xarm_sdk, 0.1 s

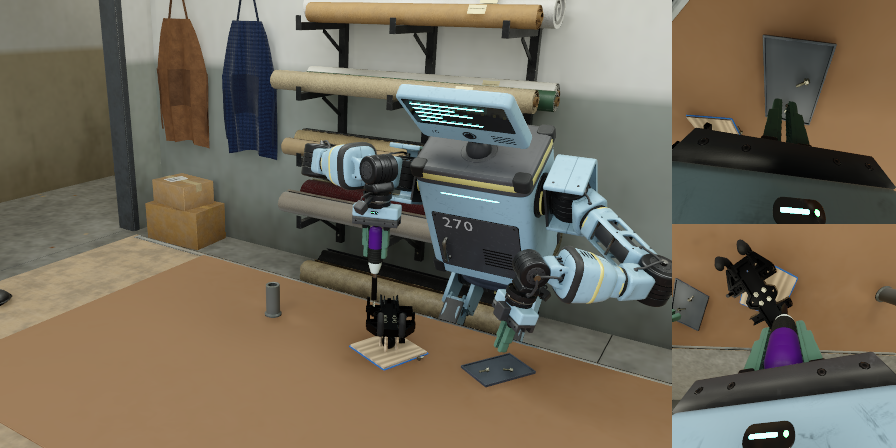R 529 -96 249, 2 1 -100, 26 -97 0, 34. L 477 224 68, 3 -22 -97, 63 76 -15, 8. Base. Camera 1863 639 822, -80 -51 -31, -54 84 2
right.set_servo_cartesian([528.6, -95.9, 248.8, -179.9, -1.4, 15.0])
right.set_gripper_position(263)
left.set_servo_cartesian([476.8, 223.6, 67.6, -171.1, 9.7, 141.6])
left.set_gripper_position(59)
base.move(0.0, 0.0, 0.0)

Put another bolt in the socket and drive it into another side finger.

right.set_servo_cartesian([528.5, -95.8, 250.0, -179.9, -1.5, 15.0])
right.set_gripper_position(2)
left.set_servo_cartesian([476.3, 230.3, 62.7, -176.7, 6.7, 123.8])
left.set_gripper_position(68)
base.move(0.0, -0.1, 0.0)
